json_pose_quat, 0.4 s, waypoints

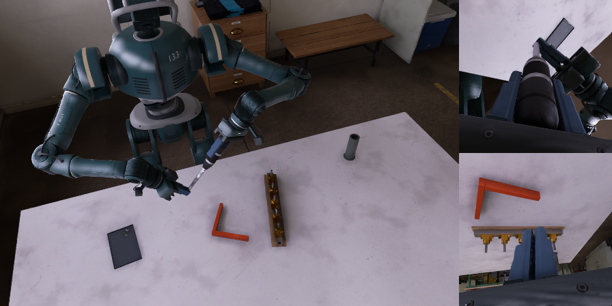R 424 -10 165, -4 62 -78, -99 -11 -4, 3. L 409 109 296, 3 -65 -76, 48 -66 58, 33. Base. Camera 1198 -37 1123, -67 17 -72, 29 96 -5
{"right": {"position": [0.424, -0.010, 0.165], "rotation": [0.233, -0.707, 0.625, 0.233], "gripper": 0.003}, "left": {"position": [0.409, 0.109, 0.296], "rotation": [0.340, 0.907, 0.237, -0.070], "gripper": 0.033}, "base": [0.000, 0.000, 0.000]}

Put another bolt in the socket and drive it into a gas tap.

{"right": {"position": [0.423, -0.004, 0.172], "rotation": [0.238, -0.708, 0.621, 0.238], "gripper": 0.000}, "left": {"position": [0.409, 0.108, 0.294], "rotation": [0.338, 0.908, 0.237, -0.069], "gripper": 0.000}}
